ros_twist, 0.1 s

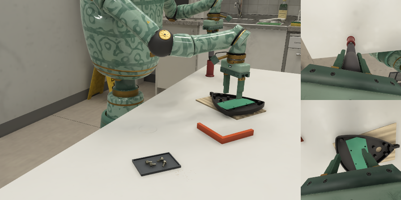R 513 -35 80, 0 0 -100, -82 58 0, 64. L 269 432 181, 0 0 -100, -34 -94 0, 35. Base. Camera 777 -1150 455, -46 82 -34, 87 49 0

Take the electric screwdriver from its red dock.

right_twist: {linear: {x: -0.032, y: -0.202, z: -0.001}, angular: {x: -0.06, y: -0.01, z: -1.26}}
right_gripper: {position: 0.054}
left_twist: {linear: {x: 0.001, y: -0.009, z: 0.194}, angular: {x: -0.04, y: -0.03, z: -0.08}}
left_gripper: {position: 0.024}
cmd_vel: {linear: {x: 0.000, y: 0.000}, angular: {z: 0.00}}
